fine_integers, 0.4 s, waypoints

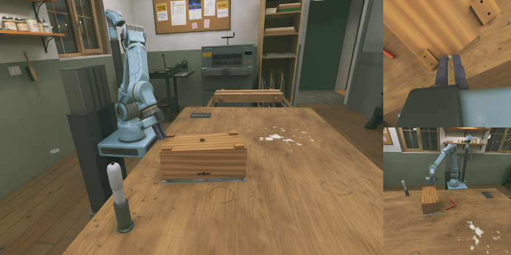R 380 -341 152, 44 -16 -88, -34 -94 0, 11. Base. Camera 661 -1092 479, -20 91 -35, 98 19 -5
37980,-34056,15205,29225,-5159,7209,1114,0,0,0

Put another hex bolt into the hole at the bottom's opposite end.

38720,-29679,17356,29482,-5573,6166,1113,0,-5,0
